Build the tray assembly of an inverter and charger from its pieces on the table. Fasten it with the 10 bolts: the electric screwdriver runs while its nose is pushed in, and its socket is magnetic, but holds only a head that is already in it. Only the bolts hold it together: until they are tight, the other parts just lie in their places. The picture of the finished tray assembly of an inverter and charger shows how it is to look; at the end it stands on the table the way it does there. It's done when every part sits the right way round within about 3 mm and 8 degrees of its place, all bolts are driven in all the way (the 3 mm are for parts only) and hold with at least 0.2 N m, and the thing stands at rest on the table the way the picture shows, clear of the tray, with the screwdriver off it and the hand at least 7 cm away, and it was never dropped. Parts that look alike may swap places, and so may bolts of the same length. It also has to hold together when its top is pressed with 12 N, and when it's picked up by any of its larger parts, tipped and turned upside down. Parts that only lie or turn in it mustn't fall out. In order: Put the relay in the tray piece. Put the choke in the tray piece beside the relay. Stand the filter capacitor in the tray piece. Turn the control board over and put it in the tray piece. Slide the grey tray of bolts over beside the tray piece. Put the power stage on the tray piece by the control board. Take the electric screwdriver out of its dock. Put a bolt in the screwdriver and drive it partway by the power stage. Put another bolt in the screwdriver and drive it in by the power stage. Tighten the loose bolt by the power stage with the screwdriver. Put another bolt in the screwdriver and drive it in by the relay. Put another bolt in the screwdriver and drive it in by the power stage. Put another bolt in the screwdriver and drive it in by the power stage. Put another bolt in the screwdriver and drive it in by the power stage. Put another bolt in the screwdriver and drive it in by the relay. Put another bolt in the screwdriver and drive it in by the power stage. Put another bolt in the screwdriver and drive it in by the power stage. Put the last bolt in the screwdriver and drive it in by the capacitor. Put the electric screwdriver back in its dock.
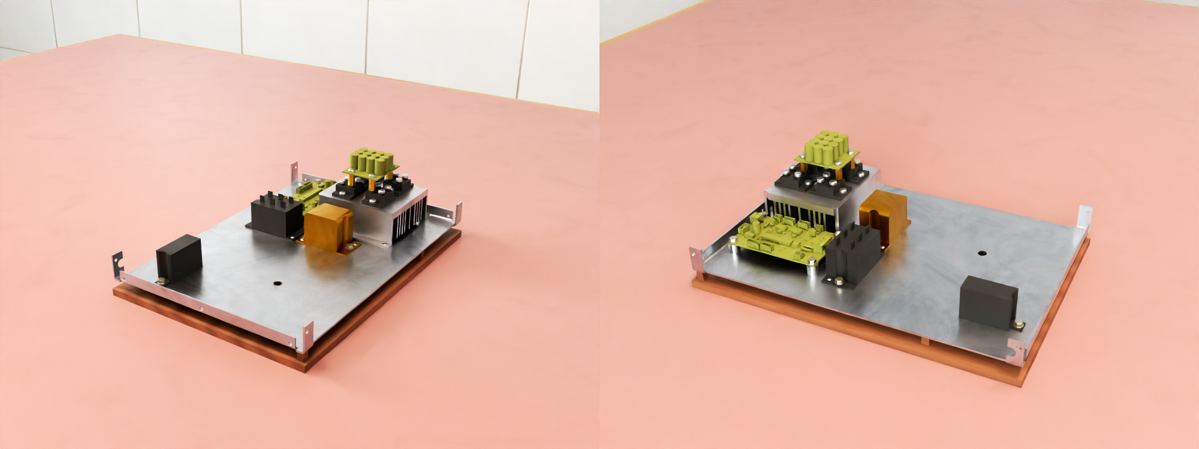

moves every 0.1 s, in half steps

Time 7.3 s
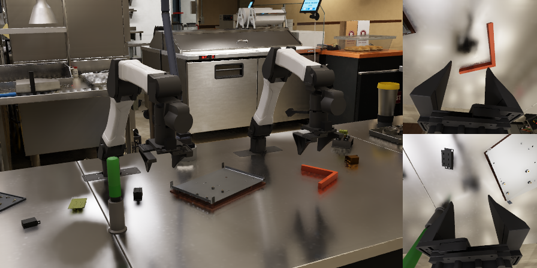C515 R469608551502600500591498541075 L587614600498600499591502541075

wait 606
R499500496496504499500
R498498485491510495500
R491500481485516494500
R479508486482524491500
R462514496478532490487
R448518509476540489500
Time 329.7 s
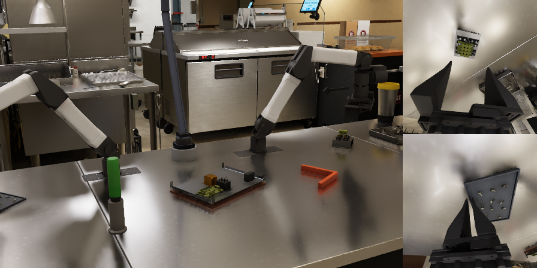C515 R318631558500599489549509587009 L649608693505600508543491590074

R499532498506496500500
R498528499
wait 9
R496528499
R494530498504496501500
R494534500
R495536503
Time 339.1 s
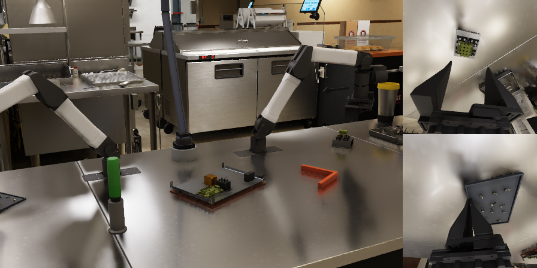C515 R318633558500599489545509589003 L649608693505600508543491590074

R553490467488504497500
R569492461
R587492455
R605494448489502489500
R623496444486500482500
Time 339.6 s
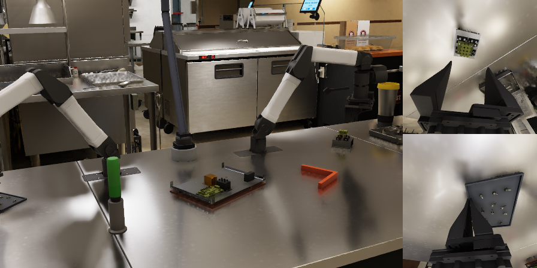C515 R320633557493599490544512589003 L649608693505600508543491590074

R636496442485498477500
R646498444485498473500
R652498446485496471500
R657500449486496469500
R656500451486494467500
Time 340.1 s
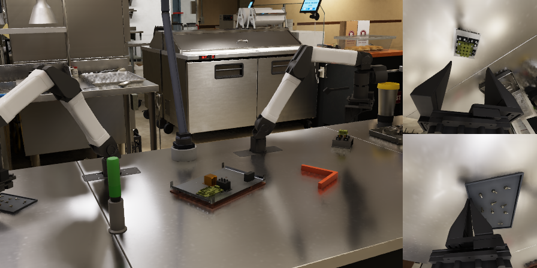C515 R331633552491599490540513591003 L649608693505600508543491590074

R657502456486494467500
R658502460488492468500
R659502464489490466500
R658502466489488466500
R650502473490486468500
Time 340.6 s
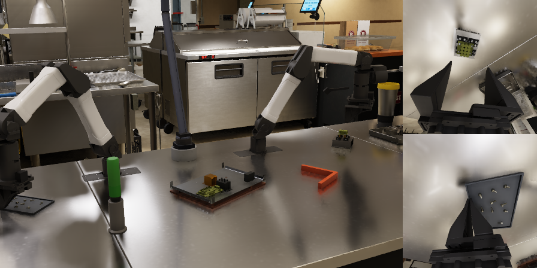C515 R347633547493599489533512594003 L649608693505600508543491590074

R648502476490484468500
R653502477492482469500
R657502480494480467500
R656502482494480467500
R656504489494478467500
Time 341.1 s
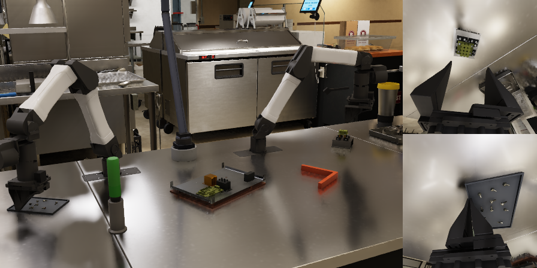C515 R360633543494599488521513597003 L649608693505600508543491590074

R655504493496476468500
R654504496496474468500
R655504501499472466500
R654506507499470466500
R654506513501470467500
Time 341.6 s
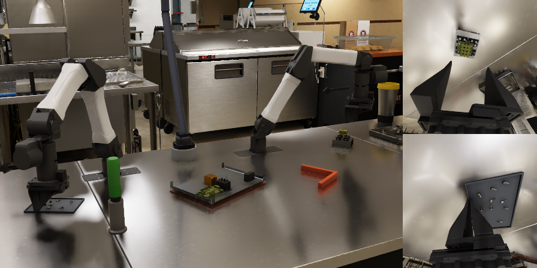C515 R375633541496599488506512599003 L649608693505600508543491590074

R655506517501470467500
R651506523503472468500
R650506528505474468500
R646506536505476466500
R640506540507478467500
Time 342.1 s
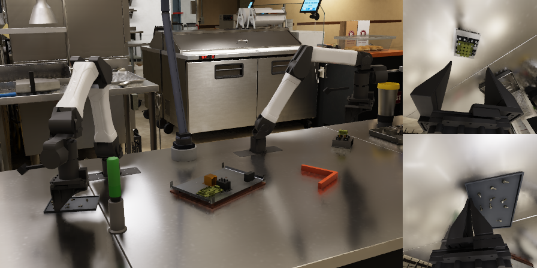C515 R391633541499599487489512599003 L649608693505600508543491590074

R641506545507478467500
R640506548509478467500
R639506552510476470500
R636506556510478470500
R633506561512478470500
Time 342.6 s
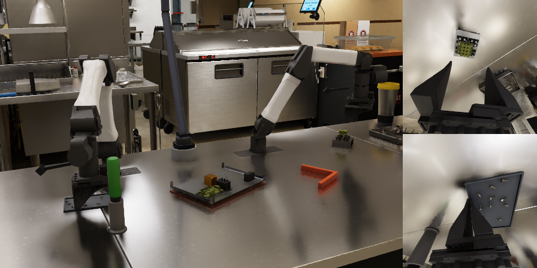C515 R406633543502599487473513596003 L649608693505600508543491590074

R629508566513480468500
R624508571514480471500
R621508574514482471500
R618508578516482471500
R615508581518484472500
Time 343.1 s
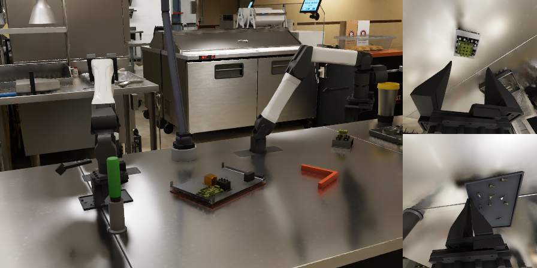C515 R421633548505599488459513590003 L649608693505600508543491590074

R612506584518486472500
R609506588520486472500
R608506591520486472500
R605506595522488473500
R600506596524490473500
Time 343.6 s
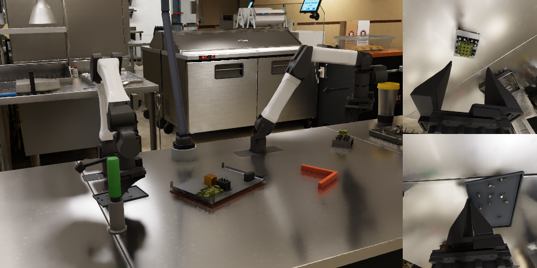C515 R435633554508599489447514584003 L649608693505600508543491590074

R595506599524492473500
R593506600526494474500
R588506603525494476500
R588508605527496476500
R585508608527496476500
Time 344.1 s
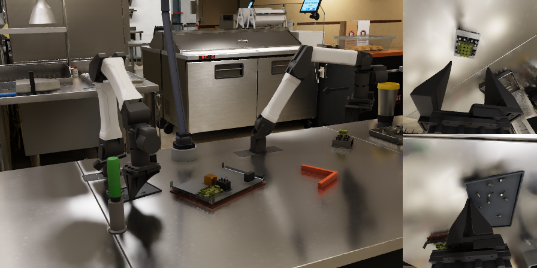C515 R447633562511599490440515578003 L649608693505600508543491590074

R584508610527498476500
R586508612529500477500
R589508607531502477500
R592508604531504479500
R591506601
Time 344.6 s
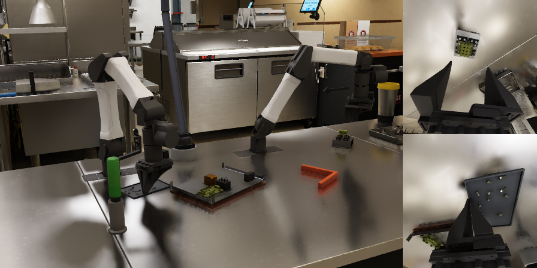C515 R458633572513599491435515575003 L649608693505600508543491590074

R589506601528506481500
R587504598
R584504595528506483500
R583502593
R579502590527504485500
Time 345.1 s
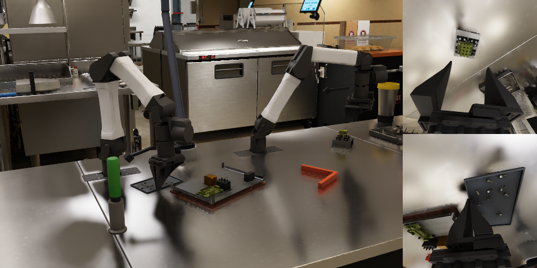C515 R468634583515599494435514574003 L649608693505600508543491590074

R574502586
R568502579525502484500
R560502570
R550502561
R540502550522504489500
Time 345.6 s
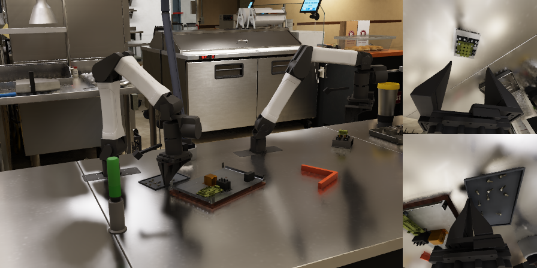C515 R473634591516599496434513574003 L649608693505600508543491590074

R534502542519504491500
hold
hold
hold
hold
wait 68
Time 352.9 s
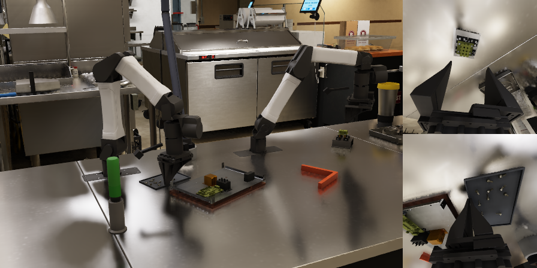C515 R474634591515599496434513574003 L649608693505600508543491590074

hold
hold
hold
hold
hold
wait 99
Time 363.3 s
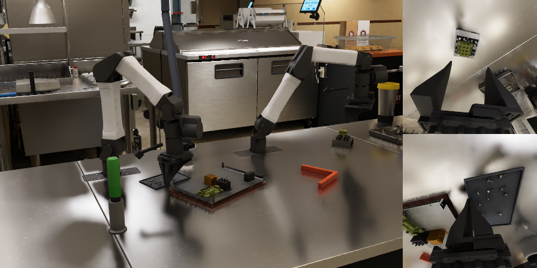C515 R474634591515599496434513574003 L649608693505600508543491590074

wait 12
R532502536
R526500528515502492500
R518500519510502494500
R512498509505500495500
R506496502501500498500
R506496500
R506496500501500498514
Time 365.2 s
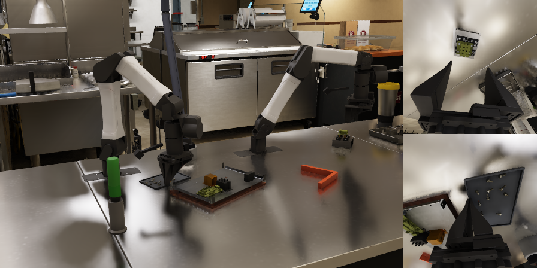C515 R473634591514599496434512574003 L649608693505600508543491590074

R508496500501500498507
hold
R508496502
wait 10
R506490502
R503482503
R501476502
R499472502
R500466500
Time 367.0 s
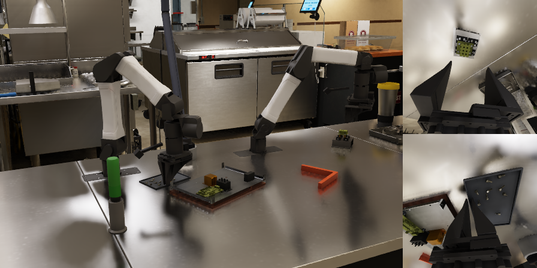C515 R473633591513599496434512574009 L649608693505600508543491590074

R502462499
R502460499501504496500
R499460502502512494500
R495462503504524495500
R489464501505540495500
